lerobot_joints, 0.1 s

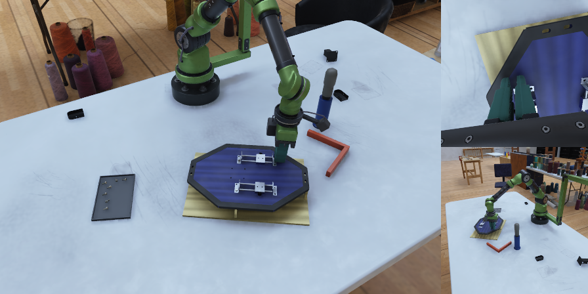R joints -18 38 -21 91 -5 64 101, 462 22 63, -3 -4 -100, 82 -57 0, 10. Camera 1015 -469 768, -64 36 -68, 49 87 -1
{"j1.pos": -18.4, "j2.pos": 38.1, "j3.pos": -20.7, "j4.pos": 91.3, "j5.pos": -4.8, "j6.pos": 64.1, "j7.pos": 101.4, "grip.pos": 11}

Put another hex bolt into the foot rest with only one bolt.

{"j1.pos": -18.4, "j2.pos": 38.1, "j3.pos": -20.7, "j4.pos": 91.3, "j5.pos": -4.8, "j6.pos": 64.1, "j7.pos": 101.4, "grip.pos": 11}
